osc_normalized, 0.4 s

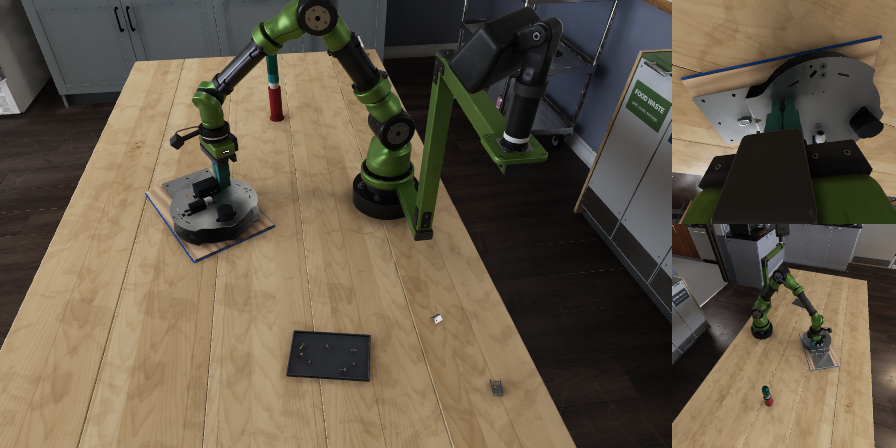R 405 -35 71, 2 2 -100, -48 88 1, 6. Camera 250 957 765, -9 -75 -65, -99 13 0

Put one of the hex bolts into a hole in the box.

[0.002, -0.003, 0.006, -0.002, -0.005, 0.010, 0.55]
